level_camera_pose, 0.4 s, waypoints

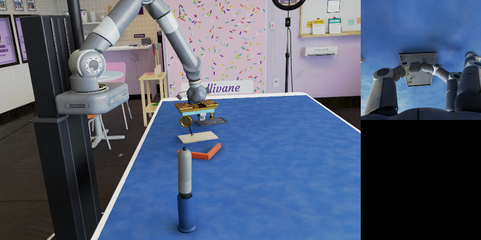R 75 477 1623, 11 99 10, -19 -8 98, 0, tips 0 -12 158, 30 111 168, 0 10 160, -30 110 169. Base. Camera 504, -2 28 96, 100 6 0
R519619656511599510481492598000t500500500i500500500m500500500r500500500 B500500500

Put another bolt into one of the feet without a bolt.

R516619657525597502534489593000t500502499i500500499m500496498r500504497
